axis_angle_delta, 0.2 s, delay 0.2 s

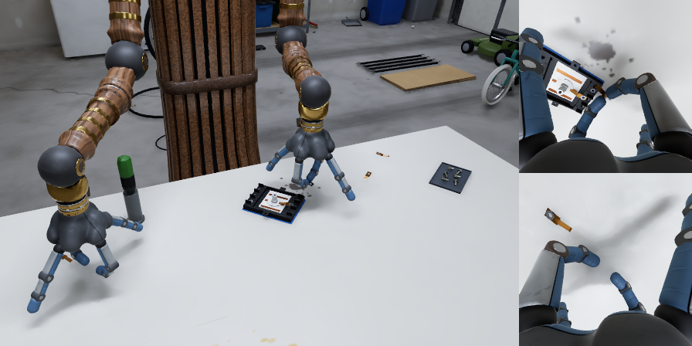R 602 -477 28, 0 0 -100, 80 60 0, 34, tips 0 -27 163, 146 0 158, 0 27 163, -146 0 157. L 505 123 59, 0 1 -100, -56 83 1, 7, tips 0 14 162, 130 0 169, 0 -13 162, -136 0 166. Base. Camera 1364 -362 745, -77 30 -56, 36 93 1

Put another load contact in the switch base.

right position: 0.0 0.0 0.0; gripper: 3.4; thumb: 0.0 0.0 0.0; middle: 0.0 -0.1 0.0; ring: 0.1 0.0 0.0
left position: 0.0 -4.7 -1.0; rotation: -0.03 0.04 1.00 9.7; gripper: 0.4; thumb: 0.0 -0.1 -0.1; index: 0.1 0.0 0.0; middle: 0.0 0.1 -0.2; ring: 0.3 0.0 0.1
base: 0.0 0.0 0.0
